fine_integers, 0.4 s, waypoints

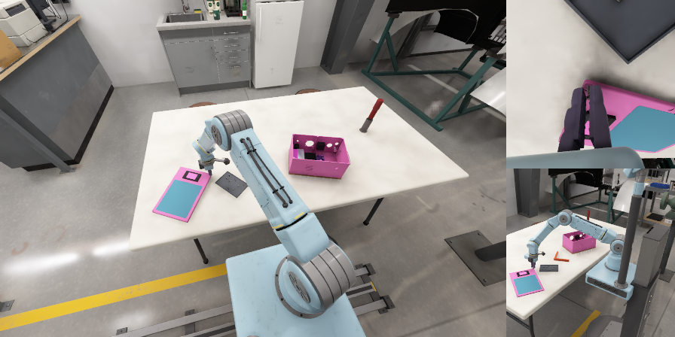R 640 231 800, 3 4 -100, -100 -5 -3, 6. Base. Camera 14 165 1564, 61 -16 -78, -25 -97 0
64007,23149,79990,-22366,21299,130,577,0,0,0

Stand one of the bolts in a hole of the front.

64049,22787,79773,-21282,20295,2299,0,-1,0,0
